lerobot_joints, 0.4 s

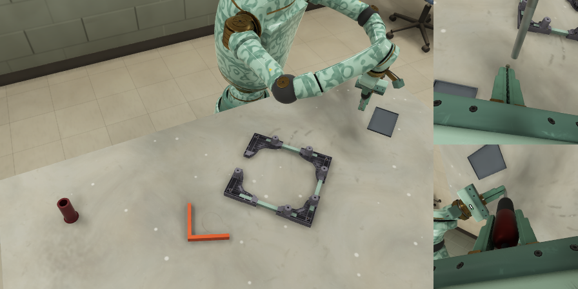R joints 95 28 -57 80 143 -127 -81, 564 -112 268, -9 41 -91, -2 -91 -41, 32. L joints 78 31 -79 93 106 -48 162, 554 -23 102, 14 -78 -61, -98 -18 0, 2. Torso joints 235. Base. Camera 774 -1204 1086, -41 51 -75, 78 63 0
{"right_j1.pos": 94.8, "right_j2.pos": 28.0, "right_j3.pos": -56.8, "right_j4.pos": 80.1, "right_j5.pos": 143.0, "right_j6.pos": -127.4, "right_j7.pos": -80.9, "right_grip.pos": 29, "left_j1.pos": 78.3, "left_j2.pos": 30.7, "left_j3.pos": -78.8, "left_j4.pos": 93.0, "left_j5.pos": 105.6, "left_j6.pos": -47.7, "left_j7.pos": 162.0, "left_grip.pos": 1, "t1.pos": 235.1, "forward.pos": 0.0, "left.pos": 0.0, "turn_left.pos": 0.0}

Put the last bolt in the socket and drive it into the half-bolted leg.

{"right_j1.pos": 94.5, "right_j2.pos": 27.7, "right_j3.pos": -56.7, "right_j4.pos": 79.7, "right_j5.pos": 142.4, "right_j6.pos": -127.2, "right_j7.pos": -81.3, "right_grip.pos": 0, "left_j1.pos": 78.3, "left_j2.pos": 30.7, "left_j3.pos": -78.8, "left_j4.pos": 93.0, "left_j5.pos": 105.6, "left_j6.pos": -47.7, "left_j7.pos": 162.0, "left_grip.pos": 0, "t1.pos": 235.2, "forward.pos": 0.1, "left.pos": 0.0, "turn_left.pos": 0.0}
